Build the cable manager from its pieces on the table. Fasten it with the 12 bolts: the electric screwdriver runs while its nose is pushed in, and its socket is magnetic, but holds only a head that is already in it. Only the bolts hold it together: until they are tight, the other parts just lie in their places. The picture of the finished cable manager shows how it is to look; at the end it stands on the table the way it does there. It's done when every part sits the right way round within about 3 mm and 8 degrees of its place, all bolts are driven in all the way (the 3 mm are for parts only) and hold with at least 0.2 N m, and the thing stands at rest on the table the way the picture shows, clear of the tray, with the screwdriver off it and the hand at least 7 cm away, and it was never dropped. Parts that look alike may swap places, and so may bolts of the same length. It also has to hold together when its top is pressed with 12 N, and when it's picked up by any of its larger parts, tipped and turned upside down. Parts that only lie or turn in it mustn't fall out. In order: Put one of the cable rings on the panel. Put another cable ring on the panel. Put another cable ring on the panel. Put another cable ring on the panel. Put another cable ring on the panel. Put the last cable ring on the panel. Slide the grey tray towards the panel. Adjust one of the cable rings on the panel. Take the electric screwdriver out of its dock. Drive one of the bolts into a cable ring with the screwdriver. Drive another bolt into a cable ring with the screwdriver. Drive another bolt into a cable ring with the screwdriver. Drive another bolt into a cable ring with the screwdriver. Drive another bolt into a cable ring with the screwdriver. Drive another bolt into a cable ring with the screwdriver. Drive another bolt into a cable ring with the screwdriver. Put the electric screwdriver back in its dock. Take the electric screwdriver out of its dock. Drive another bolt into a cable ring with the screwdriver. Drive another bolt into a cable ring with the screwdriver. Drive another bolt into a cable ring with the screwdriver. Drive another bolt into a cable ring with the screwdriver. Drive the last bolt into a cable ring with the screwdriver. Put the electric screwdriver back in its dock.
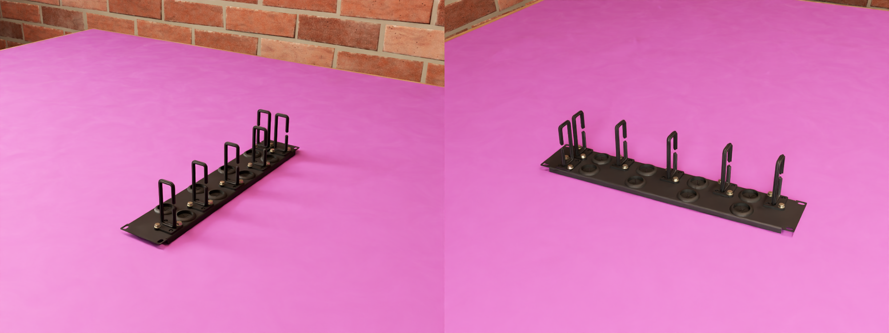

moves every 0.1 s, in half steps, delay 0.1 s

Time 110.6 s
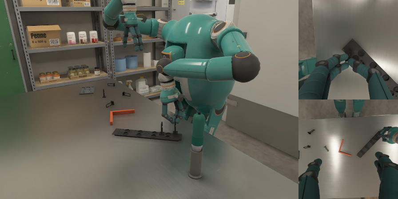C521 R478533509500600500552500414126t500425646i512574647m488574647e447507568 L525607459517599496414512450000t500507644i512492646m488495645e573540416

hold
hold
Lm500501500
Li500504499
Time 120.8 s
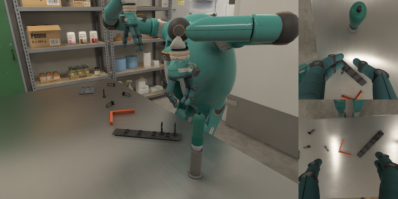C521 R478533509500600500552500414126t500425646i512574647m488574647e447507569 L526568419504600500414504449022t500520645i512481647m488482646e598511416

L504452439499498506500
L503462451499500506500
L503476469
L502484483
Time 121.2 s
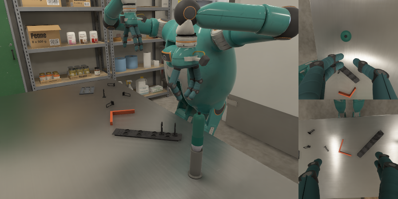C521 R478533509500600500552500414126t500425646i512574647m488574647e447507569 L526557405500600500414500448022t500520645i512481647m488482646e600508417

hold
hold
hold
hold
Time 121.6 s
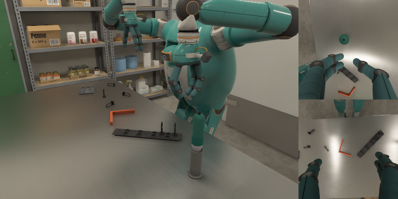C521 R478533509500600500552500414126t500425646i512574647m488574647e447507569 L527556403500600500414500448022t500520645i512481647m488482646e599508417

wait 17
R500502503t500502500i500499500m500499500
R497506513500498500500t500509503i500493502m500493502e493498514
R495514525499494498500t500518505i500486504m500486504e488494536
R490526542499490498500t500528505i500478505m500478505e484488560 L500500500
R487532557497488497500t500522503i500483503m500483503e485480582
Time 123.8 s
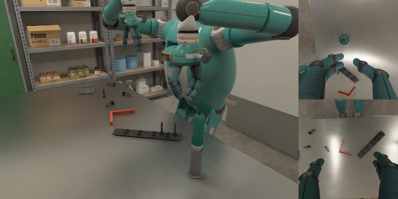C521 R478535511501600500553500415117t500433648i512568648m488568648e446507572 L527556403500600500414500448022t500520645i512481647m488482646e599508417

R486544571499486496500t500521501i500483502m500483502e487480601
R485548577499486496500t500515499i500487500m500487500e491488606
R484552578497486497500t500513497i500489499m500489499
R485558577498484494500t500507496i500492497m500492497
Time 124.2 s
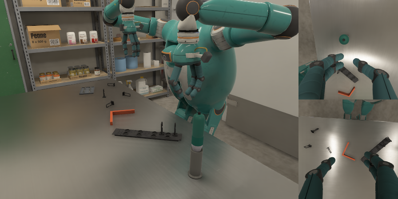C521 R475545528503600499562497422065t500462651i512544652m488544652e443504597 L527556403500600500414500448022t500520645i512481647m488482646e599508417

R489556574497484497500t500471495i500520495m500520495
R490556573497486497500
R493556573497488497500t500474497
R496560573499488496500
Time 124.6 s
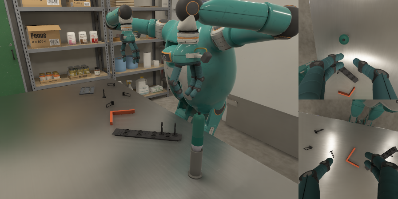C521 R472556542505600497570494429092t500446647i512554648m488554648e443510613 L526556403500600500414500448022t500520645i512481647m488482646e599508417

R494562572499486498500
R492564569499486498500
R491568567497488497500
R492570566497488497500
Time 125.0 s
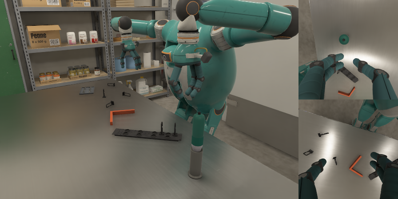C521 R471569557508600496576491436109t500436645i512562647m488562647e450514632 L527556403500600500414500448022t500520645i512481647m488482646e599508417

R493568568497488497500
R495568566499488498500e551494565
R495572563497488500500
R494570559497490500500
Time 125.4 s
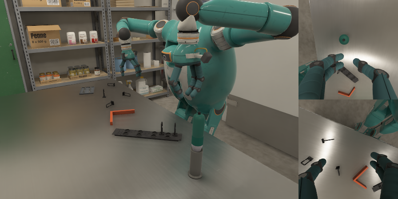C521 R470584572511599495581488443109t500436645i512562646m488562646e460514648 L527556403500600500414500448022t500520645i512481647m488482646e599508417

R496568555497490497500 L500510500502500499500
R493548542499492498500 L499498498
R494532531500496500500
R496518517500498500500
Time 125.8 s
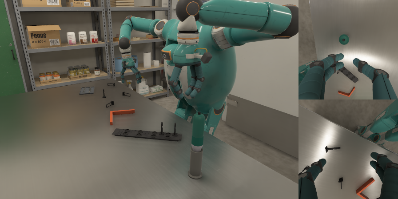C521 R469598583513599494585486450109t500436645i512562646m488562646e467512656 L526556403500600500414500448022t500520645i512481647m488482646e599507417

R496508508
hold
hold
hold
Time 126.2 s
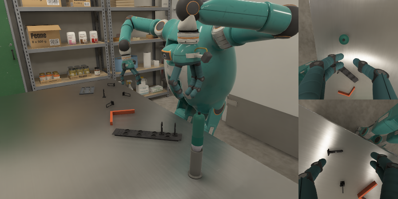C521 R468601585513599494586486450109t500436645i512562646m488562646e468511656 L526556403500600500414500448022t500520645i512481647m488482646e599507417

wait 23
R500508500
R500516500
R500530500
R500540500
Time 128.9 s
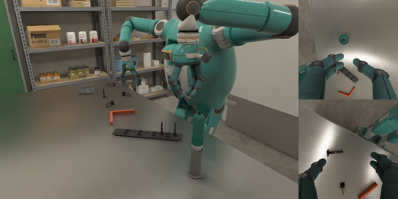C521 R468604585513599494586486450109t500436645i512562646m488562646e468514656 L527556403500600500414500448022t500520645i512481647m488482646e599507417

R499544498
R499542498
R499532498
R500522500
